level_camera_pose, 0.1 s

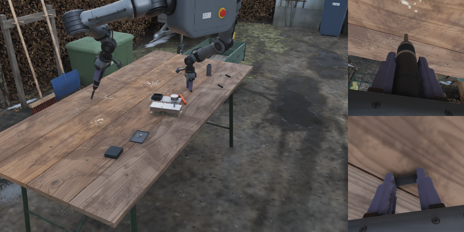R 116 948 2149, 0 100 0, -25 0 97, 34. L -417 680 1680, -39 91 16, -37 0 -93, 33. Base. Camera 975, 0 48 88, 100 0 0
R529737787500600500475500597034 L396670670461591516463500407033 B500500500

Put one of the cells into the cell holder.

R529736787500600500475500597034 L396670670460590516463500407000
